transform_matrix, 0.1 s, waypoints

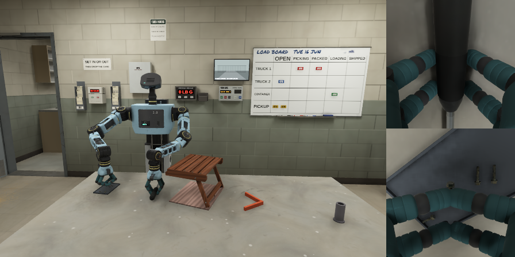R 544 -184 25, 0 0 -100, -75 66 0, 0, tips 19 -4 109, 19 5 109, -19 6 109, -19 -6 109. L 576 124 18, 0 0 -100, 1 -100 0, 23, tips 19 20 131, 19 -19 130, -19 -19 130, -19 20 130. Base. Camera 1825 425 625, -98 -6 -18, -6 100 0
right matrix: -0.659 -0.752 0.002 0.544 -0.752 0.659 0.000 -0.184 -0.001 -0.001 -1.000 0.025; gripper: 0.000; thumb: 0.019 -0.004 0.109; index: 0.019 0.005 0.109; middle: -0.019 0.006 0.109; ring: -0.019 -0.006 0.109
left matrix: 1.000 0.014 0.002 0.576 0.014 -1.000 0.002 0.124 0.002 -0.002 -1.000 0.018; gripper: 0.023; thumb: 0.019 0.020 0.131; index: 0.019 -0.019 0.130; middle: -0.019 -0.019 0.130; ring: -0.019 0.020 0.130
base: 0.000 0.000 0.000

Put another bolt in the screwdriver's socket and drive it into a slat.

right matrix: -0.744 -0.668 0.001 0.541 -0.668 0.744 0.000 -0.184 -0.001 0.000 -1.000 0.037; thumb: 0.019 -0.002 0.107; index: 0.019 0.002 0.106; middle: -0.019 0.001 0.106; ring: -0.019 -0.002 0.106
left matrix: 1.000 0.015 0.002 0.576 0.015 -1.000 0.002 0.124 0.002 -0.002 -1.000 0.019; gripper: 0.009; thumb: 0.019 -0.003 0.121; index: 0.019 0.016 0.110; middle: -0.019 0.017 0.108; ring: -0.019 -0.018 0.107
base: 0.000 -0.001 0.000
